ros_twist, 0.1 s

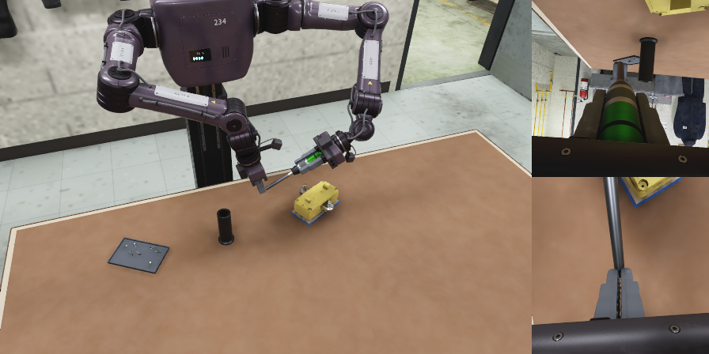R 435 62 866, 0 25 -97, 100 0 0, 2. L 436 190 921, -1 -90 -44, 100 0 -1, 29. Base. Camera 1359 -214 1736, -72 23 -65, 31 95 -1

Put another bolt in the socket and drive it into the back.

right_twist: {linear: {x: 0.000, y: 0.000, z: 0.000}, angular: {x: 0.00, y: 0.00, z: 0.00}}
right_gripper: {position: 0.000}
left_twist: {linear: {x: 0.003, y: 0.028, z: 0.024}, angular: {x: 0.00, y: 0.00, z: 0.00}}
left_gripper: {position: 0.000}
cmd_vel: {linear: {x: 0.000, y: 0.000}, angular: {z: 0.00}}
